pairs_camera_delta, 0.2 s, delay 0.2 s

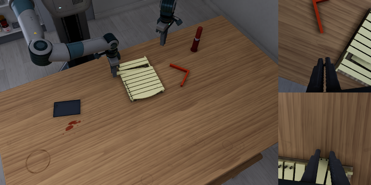R -154 -117 1405, -2 57 82, -35 -77 53, 23. L 143 -301 1384, -2 57 82, -53 69 -49, 6. Base. Camera 1133, 2 -57 -82

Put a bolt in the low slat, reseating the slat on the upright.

R: position x=-4 y=+1 z=-2 rotation rx=+0.0 ry=+0.1 rz=-0.1 grip=-3 | L: rotation rx=+0.0 ry=+0.1 rz=+0.0 grip=-3 | base forward=+0 left=+0 turn_left=+0.0
